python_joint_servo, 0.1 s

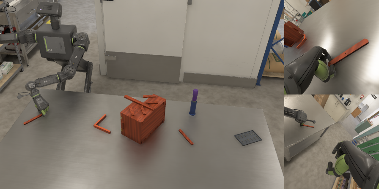R joints 83 71 -38 113 89 -100 24, 413 -330 1078, 0 0 -100, 97 26 0, 19, tips 17 23 106, 17 70 108, 6 44 74, -10 40 66, -22 39 60. L joints 65 -3 -61 50 15 -98 95, 624 66 755, 0 0 -100, -59 -81 0, 5, tips 17 -33 106, 18 -61 107, 7 -45 63, -10 -43 56, -22 -42 51. Torso joints 313. Base. Camera 2041 948 2090, -79 -10 -60, -13 99 1
right.servo_j([1.446, 1.231, -0.656, 1.966, 1.553, -1.740, 0.424])
right.gripper.move(0.019)
right.move_thumb(0.017, 0.023, 0.106)
right.move_index(0.017, 0.070, 0.108)
right.move_middle(0.006, 0.044, 0.074)
right.move_ring(-0.010, 0.040, 0.066)
right.move_little(-0.022, 0.039, 0.060)
left.servo_j([1.129, -0.050, -1.072, 0.865, 0.258, -1.713, 1.651])
left.gripper.move(0.005)
left.move_thumb(0.017, -0.033, 0.106)
left.move_index(0.018, -0.061, 0.107)
left.move_middle(0.007, -0.045, 0.063)
left.move_ring(-0.010, -0.043, 0.056)
left.move_little(-0.022, -0.042, 0.051)
torso.move(0.313)
base.move(0.000, 0.000, 0.000)

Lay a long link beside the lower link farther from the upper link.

right.servo_j([1.447, 1.232, -0.655, 1.965, 1.555, -1.741, 0.423])
right.move_ring(-0.010, 0.040, 0.065)
left.servo_j([1.172, -0.032, -1.123, 0.885, 0.331, -1.734, 1.670])
left.gripper.move(0.000)
left.move_thumb(0.018, -0.039, 0.104)
left.move_index(0.019, -0.056, 0.105)
left.move_middle(0.007, -0.044, 0.063)
